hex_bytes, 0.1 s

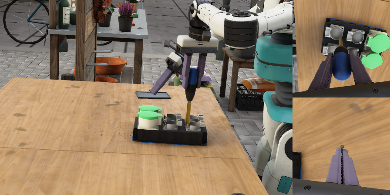R 63 524 1937, -58 75 -34, 22 54 82, 3. L 176 403 1607, -5 99 12, -95 -1 -31, 36. Base. Camera 1363, 2 27 96, 100 -6 0

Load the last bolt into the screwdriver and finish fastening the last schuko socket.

7A979181783A85D732FFF800800800800800800CB7800800800
